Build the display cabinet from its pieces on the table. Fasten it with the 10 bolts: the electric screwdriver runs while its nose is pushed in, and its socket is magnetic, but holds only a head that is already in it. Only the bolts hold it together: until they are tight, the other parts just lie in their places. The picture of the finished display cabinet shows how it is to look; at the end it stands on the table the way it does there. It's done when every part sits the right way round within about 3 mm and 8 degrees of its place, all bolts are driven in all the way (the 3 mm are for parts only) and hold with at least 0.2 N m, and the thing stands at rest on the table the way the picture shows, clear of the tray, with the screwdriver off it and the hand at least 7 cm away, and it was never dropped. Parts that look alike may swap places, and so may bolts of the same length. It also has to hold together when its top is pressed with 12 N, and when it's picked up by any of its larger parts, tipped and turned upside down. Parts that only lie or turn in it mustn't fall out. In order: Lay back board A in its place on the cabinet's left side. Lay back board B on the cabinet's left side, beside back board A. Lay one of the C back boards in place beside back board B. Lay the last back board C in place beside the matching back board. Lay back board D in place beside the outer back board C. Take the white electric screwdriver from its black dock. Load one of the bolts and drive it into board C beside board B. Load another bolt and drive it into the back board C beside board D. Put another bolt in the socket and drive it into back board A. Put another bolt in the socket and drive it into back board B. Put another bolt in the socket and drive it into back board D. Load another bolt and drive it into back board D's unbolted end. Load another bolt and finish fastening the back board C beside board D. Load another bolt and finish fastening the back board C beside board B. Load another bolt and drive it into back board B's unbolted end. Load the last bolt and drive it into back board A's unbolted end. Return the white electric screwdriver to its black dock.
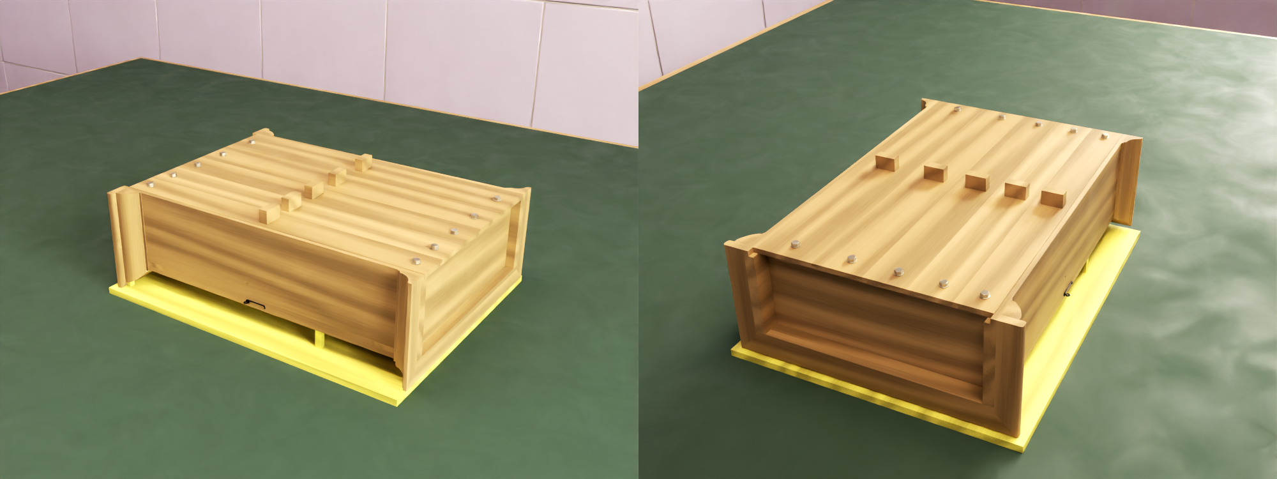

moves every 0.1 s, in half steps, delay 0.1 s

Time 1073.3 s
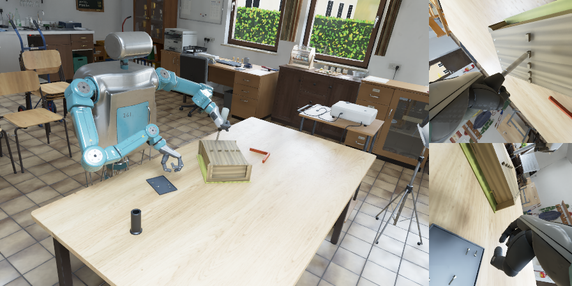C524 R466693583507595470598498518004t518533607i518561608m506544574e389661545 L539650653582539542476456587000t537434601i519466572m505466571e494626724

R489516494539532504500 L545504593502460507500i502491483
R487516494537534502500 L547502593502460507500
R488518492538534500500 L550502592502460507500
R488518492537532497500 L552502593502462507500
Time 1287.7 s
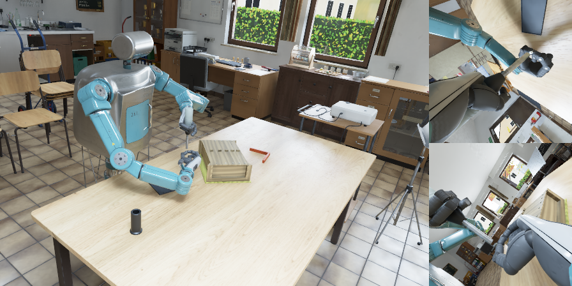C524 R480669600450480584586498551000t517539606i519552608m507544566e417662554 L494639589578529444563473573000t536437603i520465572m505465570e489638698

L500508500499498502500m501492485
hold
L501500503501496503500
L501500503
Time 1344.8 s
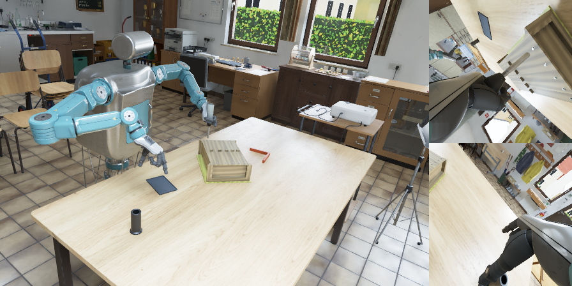C524 R453657530502600501593499464072t515488623i515605624m507544574e363615510 L521654670592526472535474590000t536437603i519465571m506465570e454607764

hold
hold
hold
hold
Li501491485
hold
hold
hold
Lt498496499
hold
Lt498495498
hold
Lt497495497
Lt497494497
Lt497494496i502491485
hold
Lt497494496
Lt497494496
Lt497493496
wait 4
Lt497493496
Li503491485
hold
hold
Lt498497499
Lt499499499
hold
Lt499498499
hold
Lm500492486
Li502491485
hold
hold
hold
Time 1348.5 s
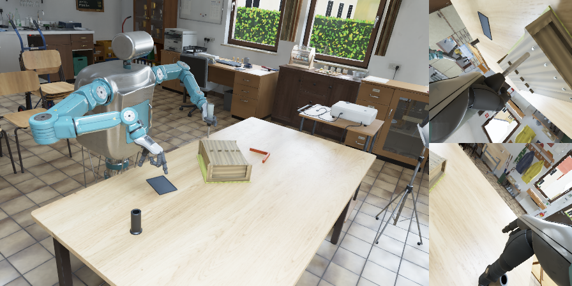C524 R453657530502600501593499464072t515488623i515605624m507544574e363615510 L521654670592526472535474590000t536437603i519465571m505465570e454607764

hold
Li501491485
hold
hold
Lt498496498
hold
Lt497496498
Lt497495498
Lt497495497
hold
Lt497494497m501492485
Lt497494497i502491485
hold
Lt497494496
hold
Lt497493496
hold
hold
Lt497493496i503491485
hold
hold
Lt499497498
Lt499498499
Lt499499499
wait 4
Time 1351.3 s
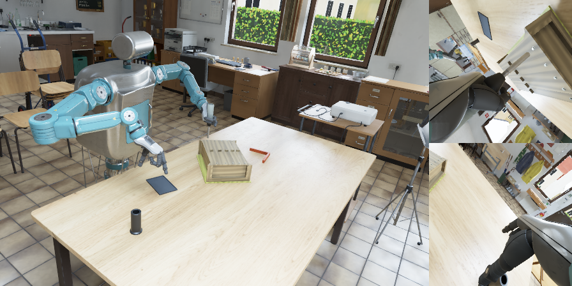C524 R453657530502600501593499464072t515488623i515605624m507544574e363615510 L521654670592526472535474590000t536437603i519465571m506465570e454607764

hold
hold
Li502491485
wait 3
Li501491484
hold
hold
Lt498497499
hold
Lt498496499
Lt498495498
Li502491485
Lt497494497
hold
Lt497494496
hold
Lt497493496
hold
hold
Lt496493496
hold
Lt496493495
hold
hold
Lt497493495
hold
hold
Lt497493496
hold
Lm500493485
Lt497492496
Li503491485
L497498501
L500482494499498502500t498494496
L502462480t499498499
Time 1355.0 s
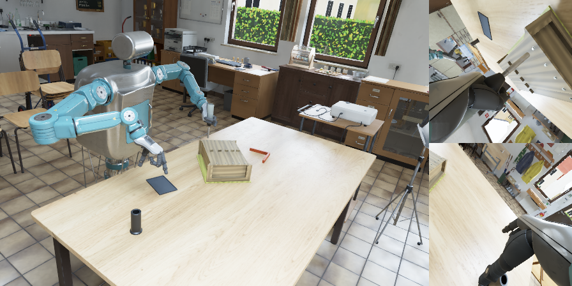C524 R453657530502600501593499464072t515488623i515605624m507544574e363615510 L521653670592526472535475590000t535435602i520465571m505465570e454607764

L499466451501494503500t499499499
L495486420501490503500
L493496401501490503500t499498499
L496490396502490501500m501493485
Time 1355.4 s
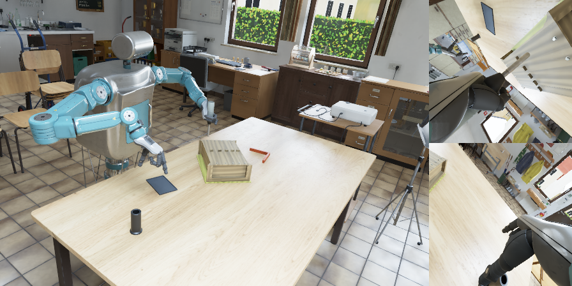C524 R453657530501600501593499464072t515488623i515605624m507544574e363615510 L521648657593527477530475592000t536437603i520465571m505465570e463626755

L496486396502490501500
L493486399501488503500
L494486397499488502500
L496488396499490502500i502491485
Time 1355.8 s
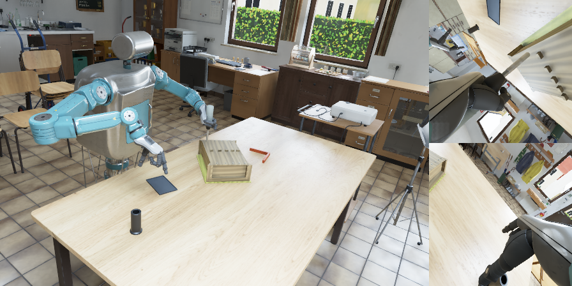C524 R453657530501600501593499464072t515488623i515605624m507544574e363615510 L520646635595528484523473594000t536437603i520465571m506465570e476645729

L495490395499490502500
L492492396501488503500i501491485
L492494396501488503500
L492492396499490502500
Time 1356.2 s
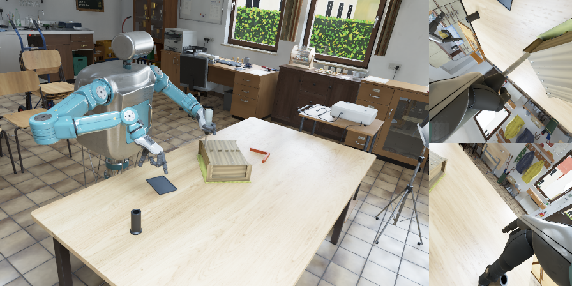C524 R453657530501600501593499464072t515488623i515605624m507544574e363615510 L519644613596528493515473595000t536437603i520465571m506465570e481651699

L494492397499490502500t498497498
L498492398499490502500t497496498
L497492406499490502500
L495490420499492502500t497496498
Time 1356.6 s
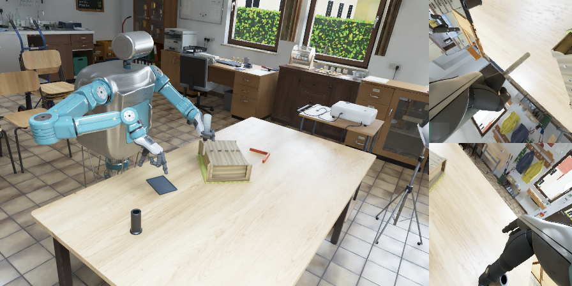C524 R453657530501600501593499464072t515488623i515605624m507544574e363615510 L518643591596528501507472596000t536437603i520465571m505465570e479648675

L495490439499494502500t497495498
L497494459e495482463
L499498479
Lt497494497
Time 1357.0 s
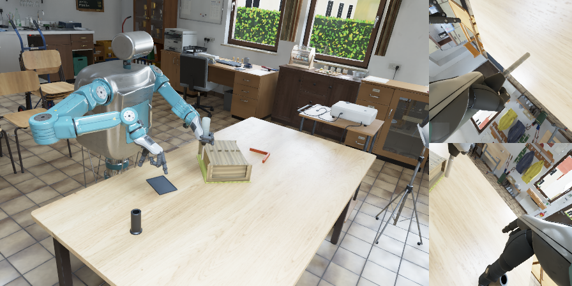C524 R453657530502600501593499464072t515488623i515605624m507544574e363615510 L517641579596528505503472596000t535436603i519465571m505465570e477645665

hold
hold
Lt497494496
hold
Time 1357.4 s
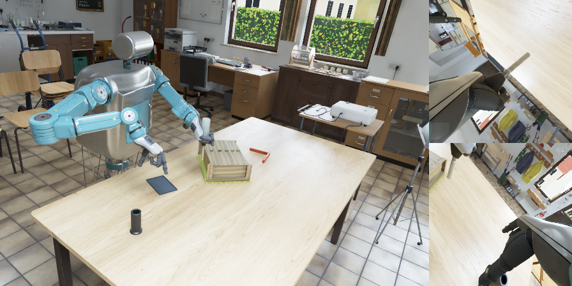C524 R453657530502600501593499464072t515488623i515605624m507544574e363615510 L517641579596529504504473596000t535436602i519465571m505465570e478645665

Lt497493496 B500499499
B499491495
Lt497493496 B497479488
B495467480
L494498494500498500500 B493456473
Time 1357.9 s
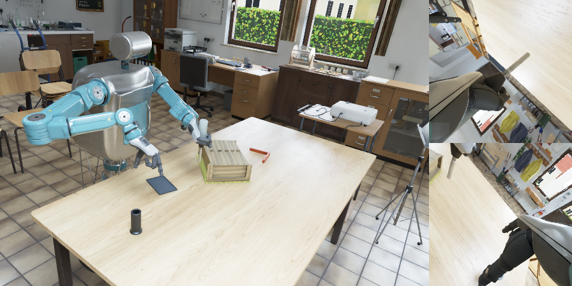C524 R445657521501600501592499461072t515488623i515605624m507544574e354615503 L510641567596529501508473596000t535436602i519465571m505465570e474645654

L497498497t497493495 B492448468
B491442465
Li502491485 B490440463
B490440463
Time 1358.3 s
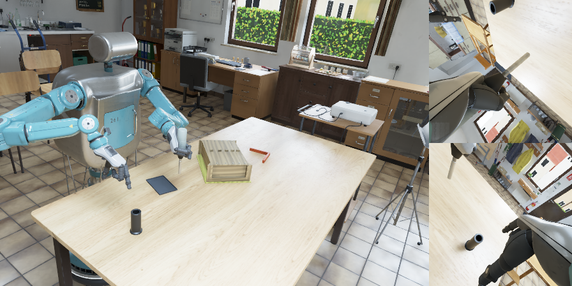C524 R417657493502600501587499451072t515488623i515605624m507544574e326615485 L488641531596528491517473595000t535435602i519465571m505465570e461645622

Lt497493496 B490443465
B491449469
Lm501493484 B493457474
B495467480
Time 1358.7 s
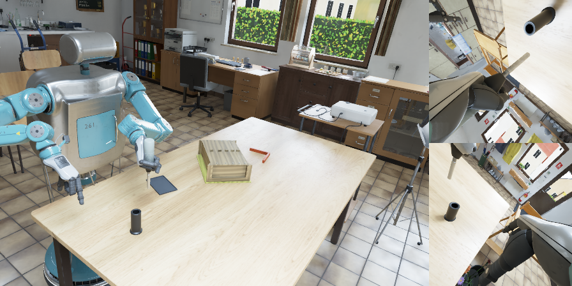C524 R389657470502600501582499443072t515488623i515605624m507544574e298615472 L463641501594528482526473593000t535435602i519465571m505465570e446645594

B497479487
Li503491484 B499492494
hold
Lt496492495
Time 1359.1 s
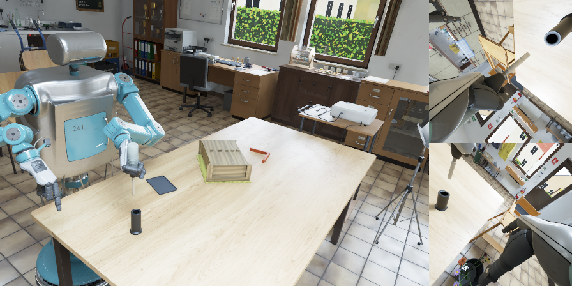C524 R383657465502600501581499441072t515488623i515605624m507544574e291615469 L457641495594528480528473592000t535435602i520465571m506465570e442645588

Lt498497499
Lt499499500
hold
Lt499498499
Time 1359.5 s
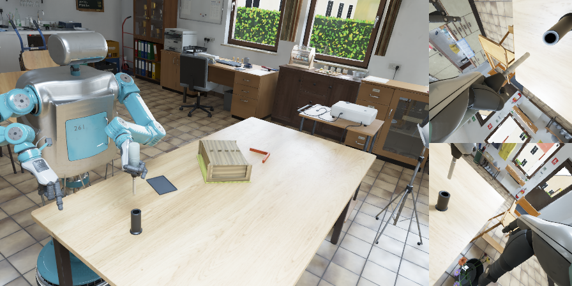C524 R383657465502600501581499441072t515488623i515605624m507544574e291615469 L457641495594528480528473592000t536437603i520465571m506465570e442645588

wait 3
Li502491485
hold
Li501491485
L499508502
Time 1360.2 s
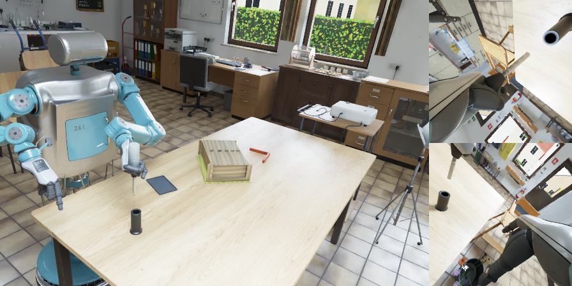C524 R383657465502600501581499441072t515488623i515605624m507544574e291615469 L457641495594528479528473592000t536437603i520465571m506465570e442645588

L501524504
L502542507
L504556508t497496498m500492485
L504556508
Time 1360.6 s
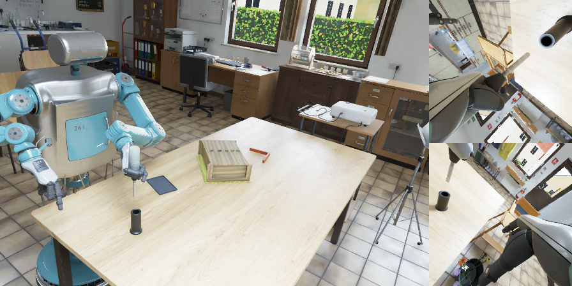C524 R383657465502600501581499441072t515488623i515605624m507544574e291615469 L457648496594528480528473592000t536437603i520465571m506465570e441649591

L503544503
L502526501t497495497
hold
hold
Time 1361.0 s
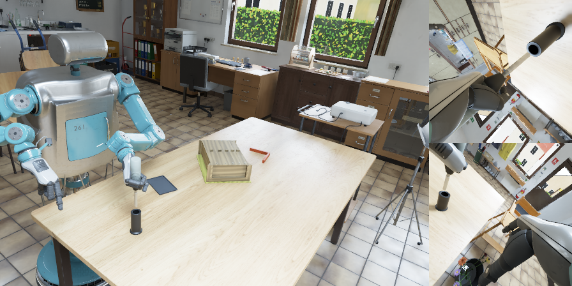C524 R383657465502600501581499441072t515488623i515605624m507544574e291615469 L458656497594528480528473592000t535437603i519465571m505465570e440652594

Lt497494497
hold
Lt497494496
hold
Lt497494496
hold
Lt497494497
Lm501493485
hold
Lt497493496i502491485
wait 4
Li503491485
Lt497493495
Lt497492495
Lt499497499
Lt499499500
hold
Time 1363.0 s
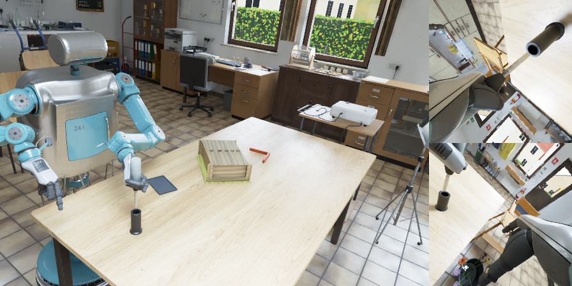C524 R383657465502600501581499441072t515488623i515605624m507544574e291615469 L458656497594528480528473592000t536436603i520465571m505465570e440652594

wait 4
Li502491484
hold
hold
L500508500497498501500i501491485
L501520496
L499534496497498501500
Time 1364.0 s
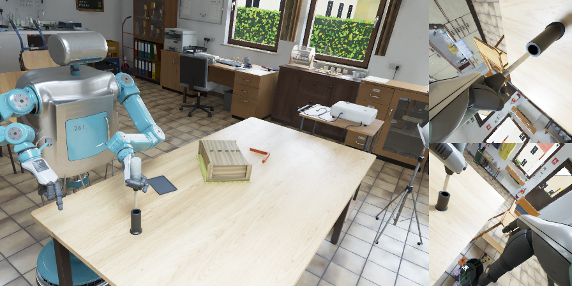C524 R383657465502600500581499441072t515488623i515605624m507544574e291615469 L458658497594528480527474593000t536437603i520465571m505465570e440652594

L499544496
L499550497
L498548499t498496498
L498548499
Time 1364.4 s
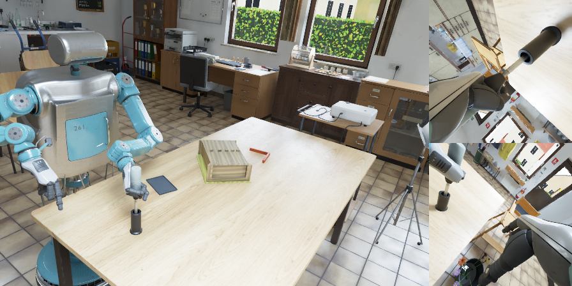C524 R383657465502600500581499441072t515488623i515605624m507544574e291615469 L459667496594528481527475593000t536437603i520465571m505465570e437656595

L498550499t497495497
L498542499
L498530499t497495497
L498516499t497494497
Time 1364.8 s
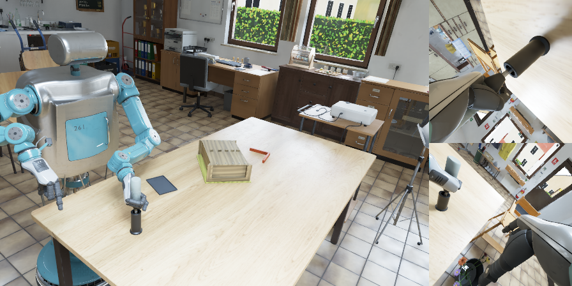C524 R383657465502600501581499441072t515488623i515605624m507544574e291615469 L458677496594528481527475593000t535436603i519465571m505465570e434659596

hold
hold
Lt497494496
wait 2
L500500500t497494496
L500504500
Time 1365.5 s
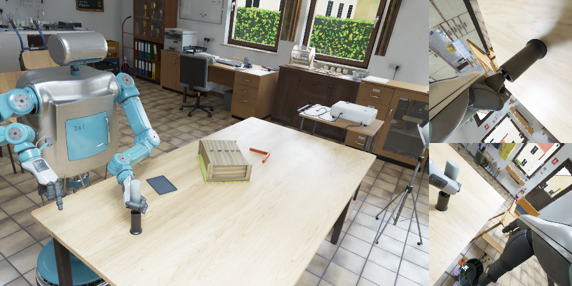C524 R383657465502600501581499441072t515488623i515605624m507544574e291615469 L458679495594528480527475593000t535436602i519465571m505465570e434659597

L499508502t497493496i502491485
L499508502
L502508501m501492485
L500508500
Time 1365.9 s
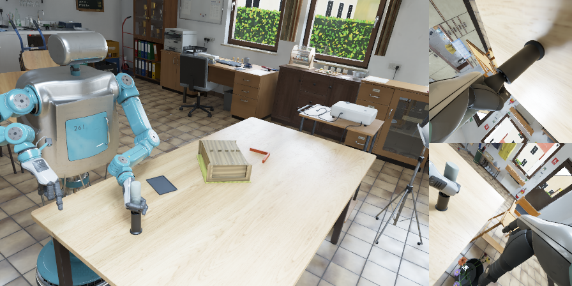C524 R383657465502600500581499441072t515488623i515605624m507544574e291615469 L459681496594528481527475593000t535435602i519465571m505465570e434659597

L498508499
L500498500
hold
L501494498t497493496
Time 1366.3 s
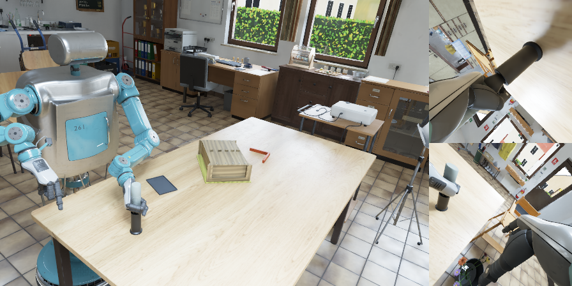C524 R383657465502600501581499441072t515488623i515605624m507544574e291615469 L459681496594528480527475593000t535435602i519465571m506465570e434659597

Li503491485
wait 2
Lt498496498
L500500500500500500500t500499500i500496495m500498496
Lt499505505i500499505m500498500
Lt497520516i501493532m500495517
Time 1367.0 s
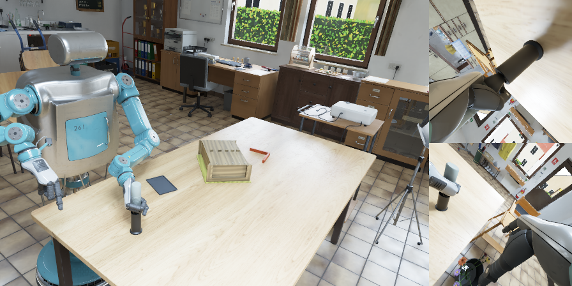C524 R383657465502600500581499441072t515488623i515605624m507544574e291615469 L459681496594527480527475593000t536438604i519465573m505464572e434659597

Lt490545523i503466552m499470546
Lt484561516i503438546m499439550
Lt485549506i501438520
Lt492527498i500466500m500459508
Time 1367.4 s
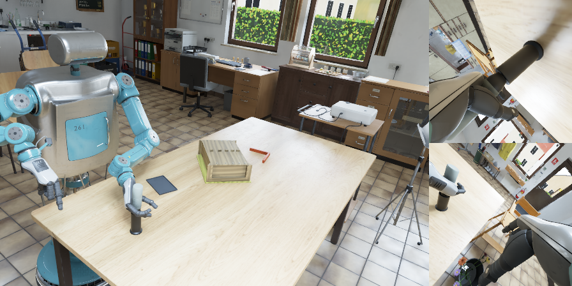C524 R383657465502600500581499441072t515488623i515605624m507544574e291615469 L458681496594527480527475593071t522496627i522409628m504413626e434659597

Lt493518495i499486496m500482499
Lt495510497m500490499
L500500500
L498500499t499501500
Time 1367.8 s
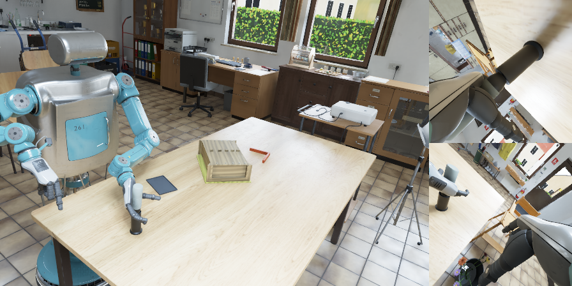C524 R383657465502600500581499441072t515488623i515605624m507544574e291615469 L458681496594528480527475593096t515512623i522395624m504394625e434659597

L491498503
L483492507
L480472508
L480452508
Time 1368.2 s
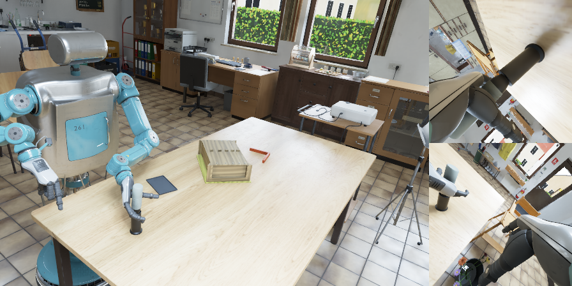C524 R383657465502600501581499441072t515488623i515605624m507544574e291615469 L455678497594528480527475593096t515512623i522395624m504394625e433660597

L483430507
L487418506
L492418506
L495426503
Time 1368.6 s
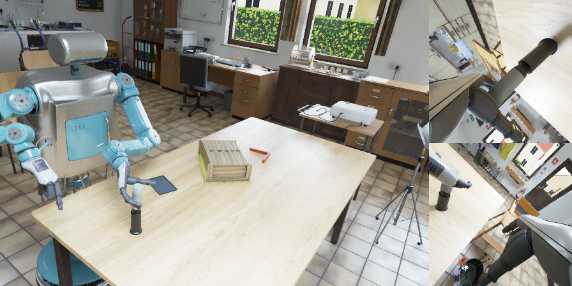C524 R383657465502600501581499441072t515488623i515605624m507544574e291615469 L452662498594528480527475593096t515512623i522395624m504394625e436657595

L497444501
L498464499
L500482500
L500494500
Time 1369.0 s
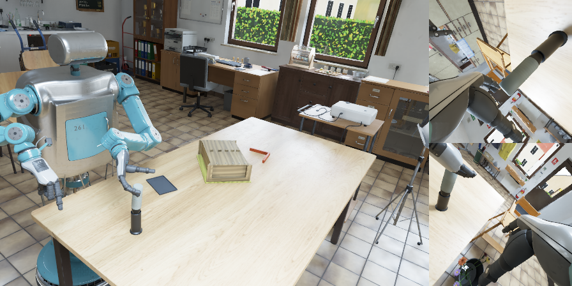C524 R383657465502600500581499441072t515488623i515605624m507544574e291615469 L452653498594528480527475593096t515512623i522395624m504394625e437654593

hold
hold
hold
hold
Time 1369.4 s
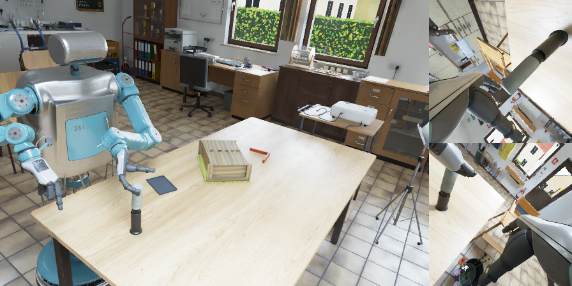C524 R383657465502600500581499441072t515488623i515605624m507544574e291615469 L452653498594528480527475593096t515512623i522395624m504394625e437654593

hold
hold
hold
hold
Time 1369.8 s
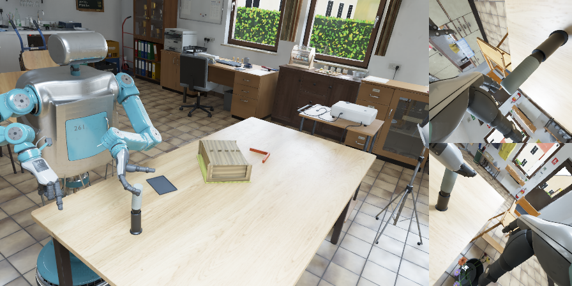C524 R383657465502600500581499441072t515488623i515605624m507544574e291615469 L452653498594528480527475593096t515512623i522395624m504394625e437654593

done
